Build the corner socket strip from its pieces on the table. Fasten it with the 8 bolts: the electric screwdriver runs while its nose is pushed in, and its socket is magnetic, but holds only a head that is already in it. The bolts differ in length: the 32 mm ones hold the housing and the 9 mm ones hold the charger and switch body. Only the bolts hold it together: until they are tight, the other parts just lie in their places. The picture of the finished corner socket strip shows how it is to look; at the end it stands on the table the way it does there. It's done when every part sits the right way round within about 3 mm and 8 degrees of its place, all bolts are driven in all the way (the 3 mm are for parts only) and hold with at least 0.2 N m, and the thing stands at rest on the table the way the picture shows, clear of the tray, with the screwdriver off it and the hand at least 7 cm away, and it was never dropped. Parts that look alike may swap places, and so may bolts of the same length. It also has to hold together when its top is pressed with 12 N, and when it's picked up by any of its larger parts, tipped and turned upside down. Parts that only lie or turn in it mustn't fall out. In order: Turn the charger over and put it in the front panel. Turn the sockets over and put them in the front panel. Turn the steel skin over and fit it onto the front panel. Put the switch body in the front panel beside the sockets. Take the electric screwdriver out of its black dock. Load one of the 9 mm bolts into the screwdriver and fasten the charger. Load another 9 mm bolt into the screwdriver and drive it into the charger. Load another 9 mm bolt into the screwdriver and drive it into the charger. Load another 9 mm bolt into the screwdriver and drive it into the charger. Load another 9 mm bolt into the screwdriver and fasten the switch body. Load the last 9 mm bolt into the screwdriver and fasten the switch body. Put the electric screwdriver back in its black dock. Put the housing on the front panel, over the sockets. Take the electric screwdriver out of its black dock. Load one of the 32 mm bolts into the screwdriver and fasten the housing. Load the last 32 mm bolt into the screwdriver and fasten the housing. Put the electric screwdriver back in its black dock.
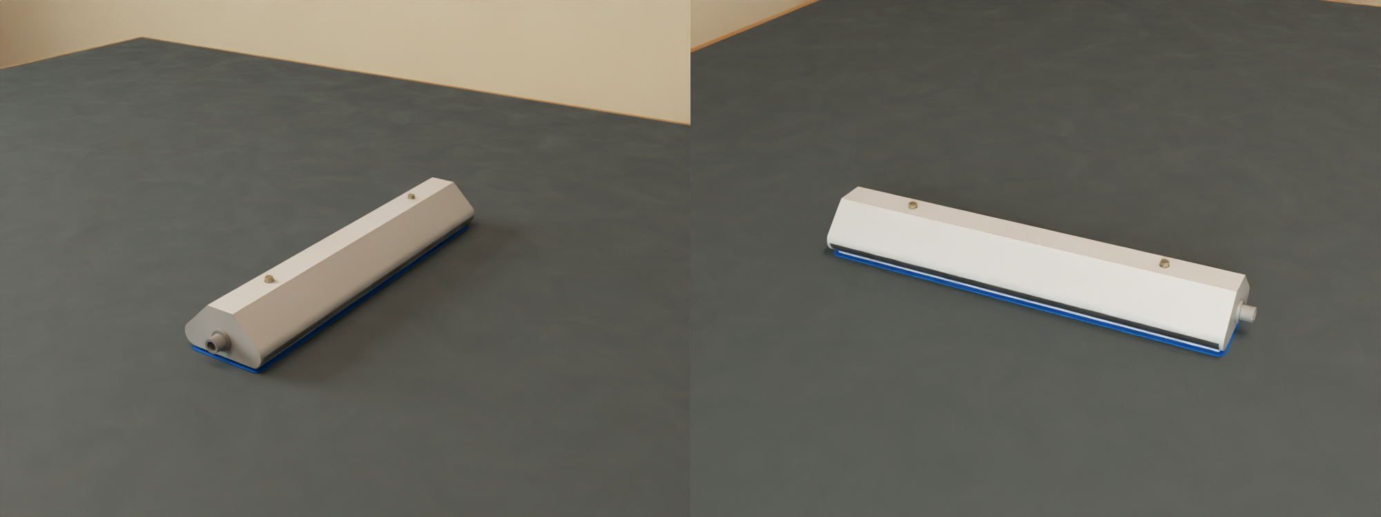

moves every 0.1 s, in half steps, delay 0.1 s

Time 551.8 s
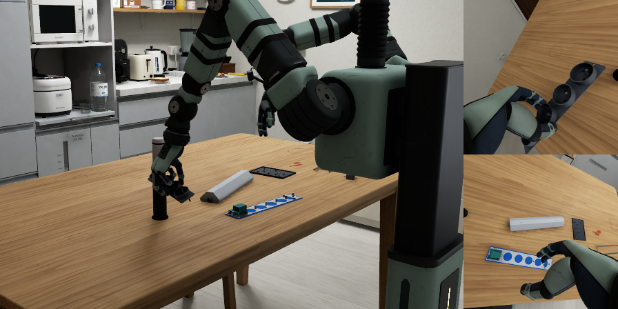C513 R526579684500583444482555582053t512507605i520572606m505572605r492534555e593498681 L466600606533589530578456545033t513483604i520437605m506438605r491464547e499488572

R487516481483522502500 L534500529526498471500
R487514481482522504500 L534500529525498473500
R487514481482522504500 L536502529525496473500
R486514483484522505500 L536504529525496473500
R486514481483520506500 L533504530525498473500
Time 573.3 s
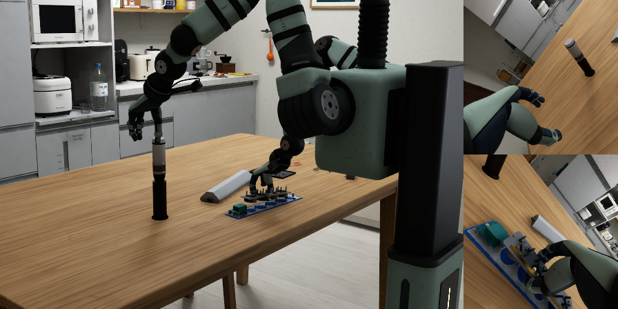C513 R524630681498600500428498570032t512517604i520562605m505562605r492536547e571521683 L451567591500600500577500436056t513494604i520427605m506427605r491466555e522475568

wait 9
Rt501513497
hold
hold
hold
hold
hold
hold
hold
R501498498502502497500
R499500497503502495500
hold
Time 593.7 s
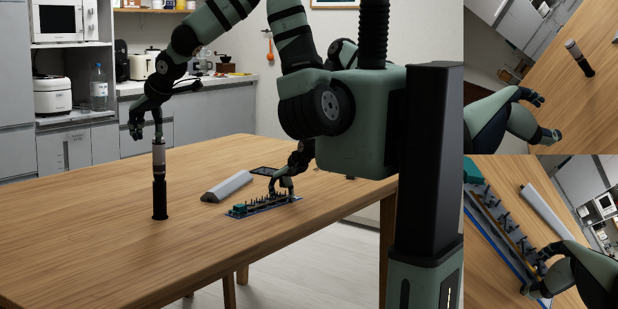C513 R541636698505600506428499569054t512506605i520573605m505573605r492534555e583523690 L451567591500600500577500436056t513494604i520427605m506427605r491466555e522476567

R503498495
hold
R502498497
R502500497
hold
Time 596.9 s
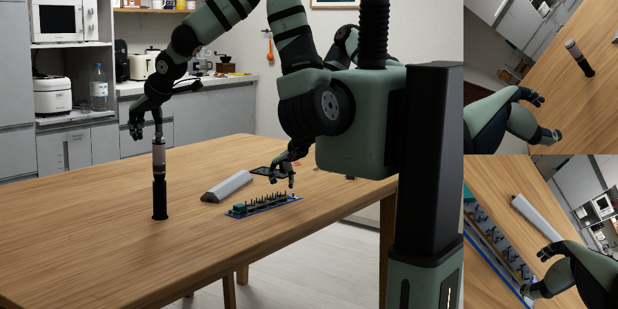C513 R541624698505600506428499569054t512506605i520573605m505573605r492534555e587512687 L451567591500600500577500436056t513494604i520427605m506427605r491466555e522476567

R499498497
hold
hold
R501494498
R501480498
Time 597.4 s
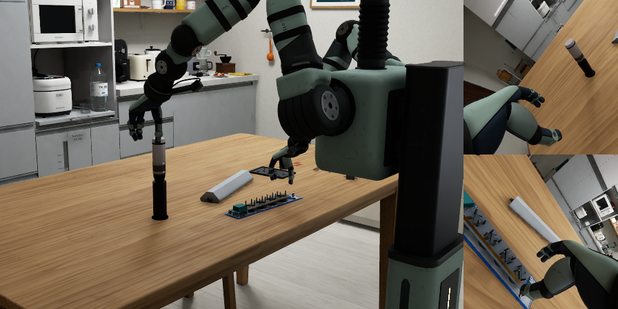C513 R541621697505600506428499569054t512506605i520573605m505573605r492534555e588510686 L451567591501600500577500436056t513494604i520427605m506427605r491466555e522476567

R501466498
R501472498
hold
hold
hold
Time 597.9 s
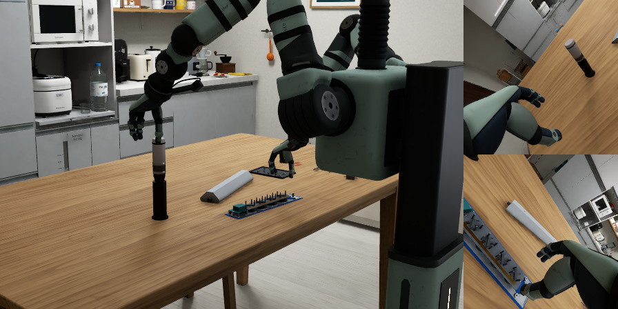C513 R541616697505600506428499569054t512506605i520573605m505573605r492534555e590506685 L451567591500600500577500436056t513494604i520427605m506427605r491466555e522476567

hold
hold
hold
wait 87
B501496500
B504489500
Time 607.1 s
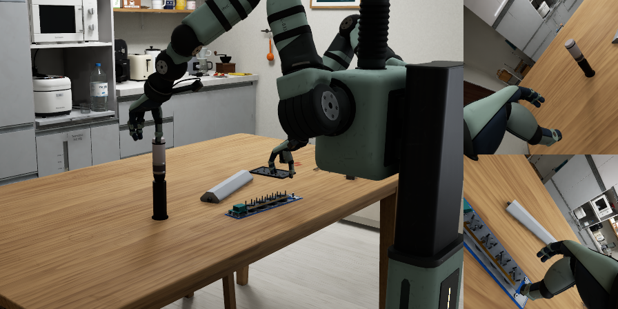C513 R541616697505600506428499569054t512506605i520573605m505573605r492534555e590506685 L451567591501600500577500436056t513494604i520427605m506427605r491466555e522476567

B507479500
R504502505 B510469500
L505498507 B513460500
B516453500
B518447500
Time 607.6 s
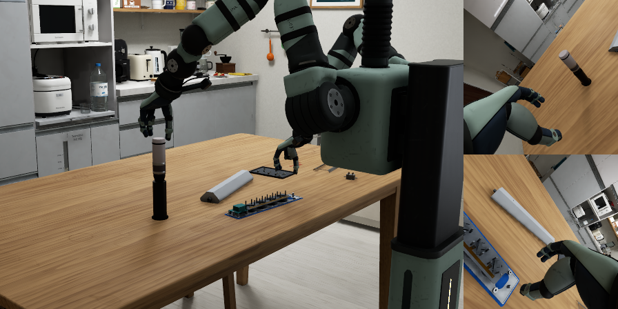C513 R546616712505600506428499569054t512506605i520573605m505573605r492534555e595506697 L457567606501600500577500436056t513494604i520427605m506427605r491466555e527476580

B519442500
B520438499
B521435499
B522434500
B521435500
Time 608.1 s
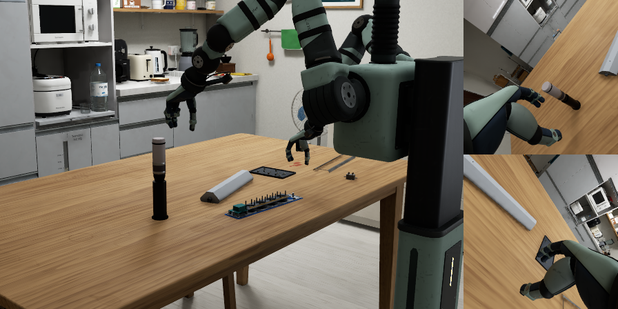C513 R558616740505600506428499569054t512506605i520573605m505573605r492534555e607506727 L468567634501600500577500436056t513494604i520427605m506427605r491466555e539476610

B521437500
B520440500
B518445500
B515452499
B513459499
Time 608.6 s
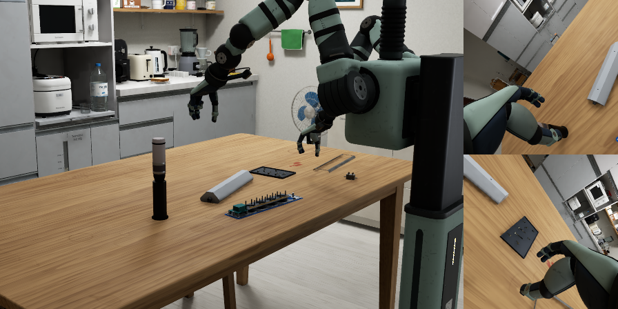C513 R572616775505600506428499569054t512506605i520573605m505573605r492534555e620506759 L483567669500600500577500436056t513494604i520427605m506427605r491466555e552476642

B511467500
B508476500
B505486500
hold
hold
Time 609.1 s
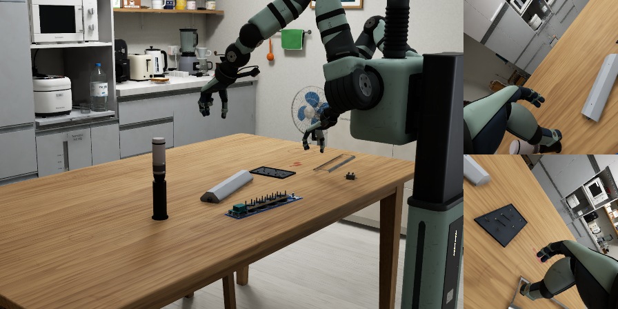C513 R578616788505600506428499569054t512506605i520573605m505573605r492534555e626506774 L488567682500600500577500436056t513494604i520427605m506427605r491466555e558476657

hold
hold
hold
hold
hold
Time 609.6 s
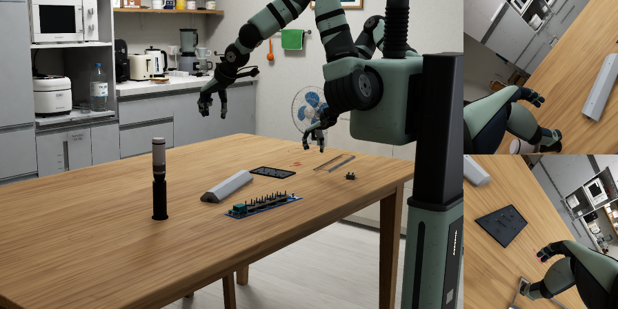C513 R577616788505600506428499569054t512506605i520573605m505573605r492534555e626506775 L488567682500600500577500436056t513494604i520427605m506427605r491466555e559476657

hold
hold
hold
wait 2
Rt500498500i499503501m499493498
Rt500492500i496509501m499481490
